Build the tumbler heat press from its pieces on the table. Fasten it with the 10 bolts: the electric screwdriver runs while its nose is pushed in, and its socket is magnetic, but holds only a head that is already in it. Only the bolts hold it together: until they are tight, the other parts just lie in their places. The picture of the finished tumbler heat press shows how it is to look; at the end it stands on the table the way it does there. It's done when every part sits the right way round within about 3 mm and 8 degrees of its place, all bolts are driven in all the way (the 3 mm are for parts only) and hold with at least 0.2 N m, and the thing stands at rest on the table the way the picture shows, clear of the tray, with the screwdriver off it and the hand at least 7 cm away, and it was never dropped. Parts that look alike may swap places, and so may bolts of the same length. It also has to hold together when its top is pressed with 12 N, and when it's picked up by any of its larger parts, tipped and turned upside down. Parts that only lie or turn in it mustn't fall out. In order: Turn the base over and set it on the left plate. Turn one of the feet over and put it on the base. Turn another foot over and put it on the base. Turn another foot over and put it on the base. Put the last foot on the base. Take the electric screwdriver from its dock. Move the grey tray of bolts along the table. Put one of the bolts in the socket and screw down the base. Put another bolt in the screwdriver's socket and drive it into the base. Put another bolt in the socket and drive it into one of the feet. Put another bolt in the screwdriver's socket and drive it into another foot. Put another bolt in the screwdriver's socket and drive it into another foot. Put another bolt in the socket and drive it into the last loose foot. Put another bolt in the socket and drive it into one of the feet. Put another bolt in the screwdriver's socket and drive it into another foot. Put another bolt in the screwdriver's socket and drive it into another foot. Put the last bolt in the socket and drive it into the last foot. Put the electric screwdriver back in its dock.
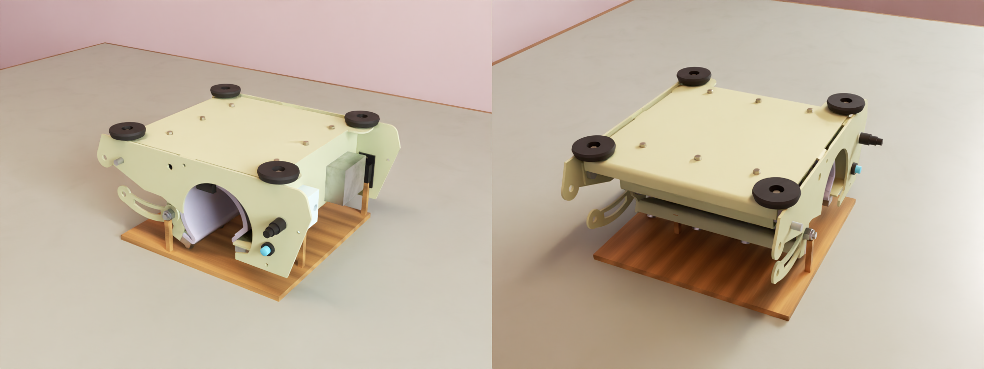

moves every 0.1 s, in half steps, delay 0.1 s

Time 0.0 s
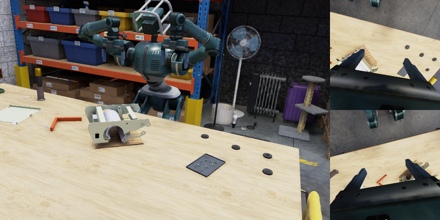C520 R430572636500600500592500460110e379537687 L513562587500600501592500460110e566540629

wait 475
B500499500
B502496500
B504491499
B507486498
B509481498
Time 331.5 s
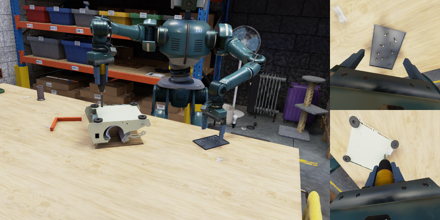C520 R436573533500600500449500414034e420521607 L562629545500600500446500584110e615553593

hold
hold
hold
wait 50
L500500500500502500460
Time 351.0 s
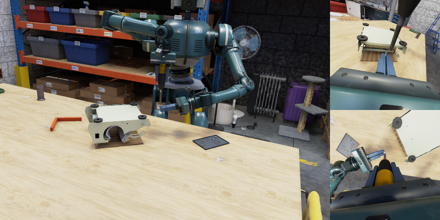C520 R499575561500600500400500499034e435514598 L500608559403523490490500600002e610588612

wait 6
R502498501
hold
hold
hold
R500498500500502500500
hold
hold
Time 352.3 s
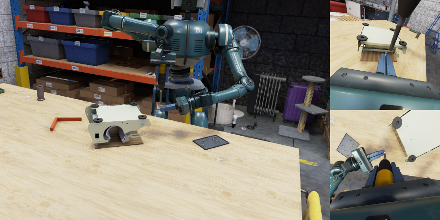C520 R500575561500600500400500500034e435514598 L499608559403523491490500600002e610587612

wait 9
R499500497
R499504493
R500508491
R502512492
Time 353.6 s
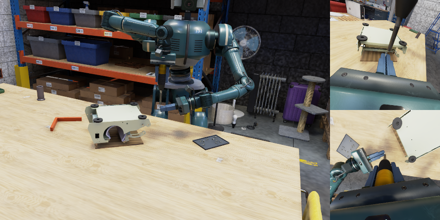C520 R499575560500600500400500500034e435514598 L499608559403523491490500600002e610587612

R500514496 L500498500
R501514498
R500514500e500500500 L500496500499500506500
R500516500 L498494499498502512500
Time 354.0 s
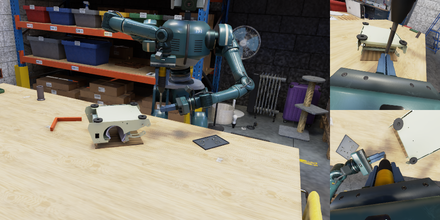C520 R500578559500600500400500500034e435515597 L500609559403523491490500600002e610587611

R498514499 L496492500497502521500
R500514500 L496492500497500526500
L496492500499498527500
L496490500497498521500
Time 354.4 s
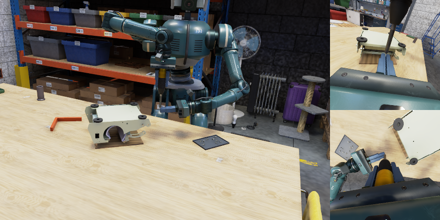C520 R500579559499600500400499500034e436515597 L499609559401508491491499600001e605595618

R499506502 L497490501497500514500
R499502502
R500500500
R500498500 L499494502501500503500
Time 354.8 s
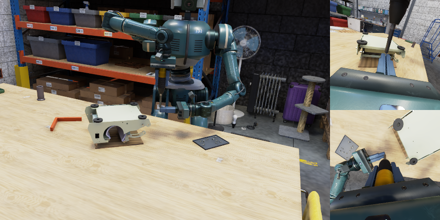C520 R500579559499600500400499500034e436515597 L499609559400502490490500600002e603597620

R500498500
L500498500
hold
hold
hold
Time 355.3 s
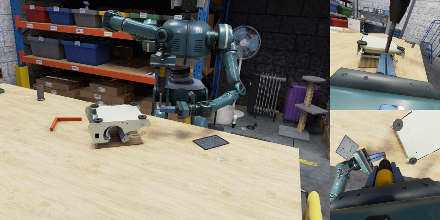C520 R499578559499600500400499500034e436515597 L499608558400502490490500600002e602597620

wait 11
R501500503
R501498503
R501492503
R499488502
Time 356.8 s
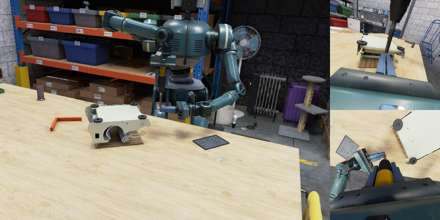C520 R499577559499600500400499500034e436514597 L499608559400501491491500600002e602597620

R500486504
R500488504
R502492508
R503496511
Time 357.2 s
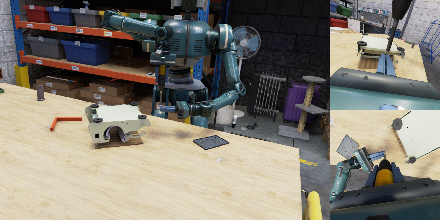C520 R500575560500600500400500500034e435514598 L499608558400501490490500600002e602597620

R501496510498500499500
hold
hold
hold
